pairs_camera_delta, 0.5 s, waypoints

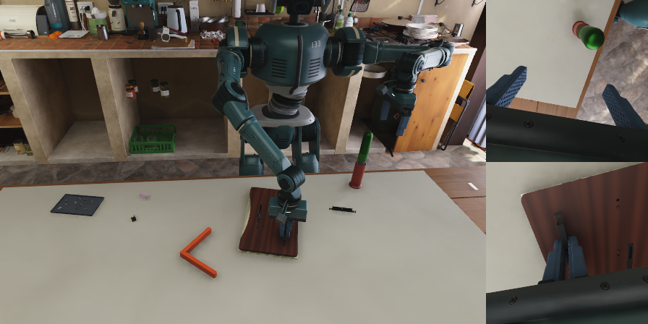R 132 221 1029, -1 84 55, -99 -9 11, 7. L 509 -130 1124, -2 83 55, -10 -55 83, 108. Base. Camera 1543, 2 -83 -55

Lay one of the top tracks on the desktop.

R: position x=+0 y=+8 z=+4 rotation rx=-0.1 ry=+0.0 rz=+0.0 grip=-2 | base forward=+0 left=+0 turn_left=+0.0
